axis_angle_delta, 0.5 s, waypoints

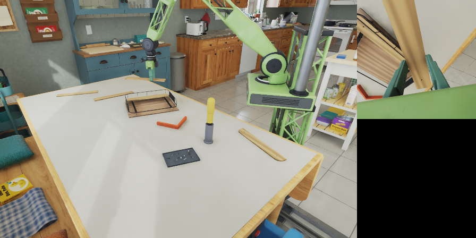R 829 -48 134, 1 0 -100, 7 -100 1, 44. Base. Camera 262 1349 600, 23 -85 -47, -97 -26 -1

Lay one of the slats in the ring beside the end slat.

position: 0.0 -0.1 0.0; rotation: 0.98 -0.05 0.19 0.1; gripper: 3.4
base: -6.9 4.8 -0.7
